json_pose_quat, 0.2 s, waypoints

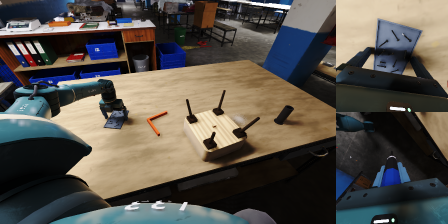R 399 -312 389, 0 0 -100, 99 17 0, 31. L 446 589 14, 0 0 -100, 40 -92 0, 110. Base. Head 30 42. Camera 102 42 575, 64 38 -67, 51 -86 0
{"right": {"position": [0.399, -0.312, 0.389], "rotation": [0.001, 0.644, 0.765, 0.000], "gripper": 0.031}, "left": {"position": [0.446, 0.589, 0.014], "rotation": [0.001, 0.979, 0.206, 0.001], "gripper": 0.110}, "base": [0.000, 0.000, 0.000], "head": [0.530, 0.735]}

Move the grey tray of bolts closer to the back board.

{"right": {"position": [0.399, -0.313, 0.390], "gripper": 0.000}, "left": {"rotation": [0.002, 0.979, 0.202, 0.000], "gripper": 0.070}, "head": [0.522, 0.735]}
